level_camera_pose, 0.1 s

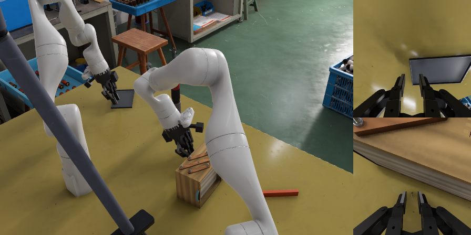R 15 891 983, 41 91 -9, -22 0 -98, 24. L -310 890 1361, 28 96 -2, 8 0 100, 30. Camera 945, -2 60 80, 100 4 0
R504723496541591491478500402024 L422722590528596498508500600030

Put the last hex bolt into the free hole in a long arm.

R504724496541591491478500402016
